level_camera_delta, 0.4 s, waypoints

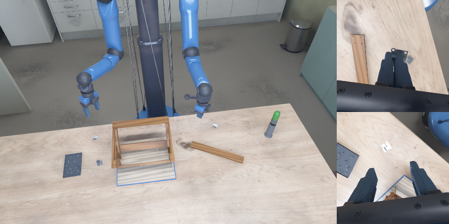R -463 1090 1003, -4 100 -9, 58 10 81, 62. L 150 1119 987, -3 99 14, 49 -11 86, 7. Base. Camera 2051, -2 74 67, 100 3 0

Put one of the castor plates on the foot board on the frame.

L367443459492449492493 B500500500
